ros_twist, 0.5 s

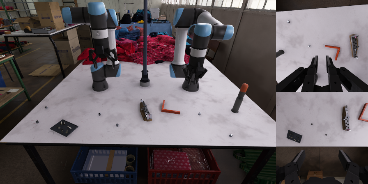R 513 -227 391, 0 0 -100, 0 100 0, 85. L 497 267 297, -2 1 -100, -7 -100 0, 21. Camera 1267 -17 686, -85 -3 -52, -3 100 -1

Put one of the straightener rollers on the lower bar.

right_twist: {linear: {x: 0.000, y: 0.000, z: 0.000}, angular: {x: 0.00, y: 0.00, z: 0.00}}
right_gripper: {position: 0.085}
left_twist: {linear: {x: -0.042, y: 0.091, z: -0.203}, angular: {x: 0.08, y: 0.15, z: -0.49}}
left_gripper: {position: 0.021}
